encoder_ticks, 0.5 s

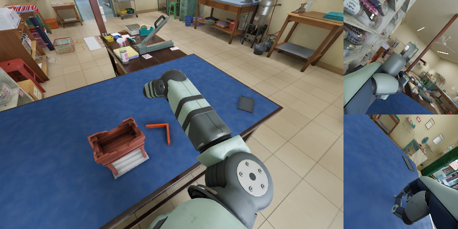R joints 106 21 5 61 69 -29 62, 465 -530 834, -4 -16 -99, -55 -82 15, 0, tips 15 33 90, 16 44 91, 6 37 56, -8 35 50. L joints 146 61 16 83 -36 -28 32, 591 306 1214, 17 -99 3, -99 -17 -1, 0, tips 29 -55 85, 17 -33 56, 4 -32 56, -8 -30 51. Torso joints 684. Base. Head -47 48. Camera 110 -56 1416, 46 -49 -74, -73 -69 0
3251,2292,2107,2746,2837,1720,2749,0,15,33,90,16,44,91,6,37,56,-8,35,50,3714,2738,2231,2997,1636,1729,2410,0,29,-55,85,17,-33,56,4,-32,56,-8,-30,51,684,0,0,2048,1516,2594

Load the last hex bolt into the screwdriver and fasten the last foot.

3358,2249,2027,2854,2818,1817,2587,0,15,35,89,16,42,91,6,37,56,-8,35,50,3718,2737,2228,2997,1638,1728,2408,0,29,-56,85,18,-39,49,5,-39,48,-9,-39,45,684,0,0,2048,1517,2594
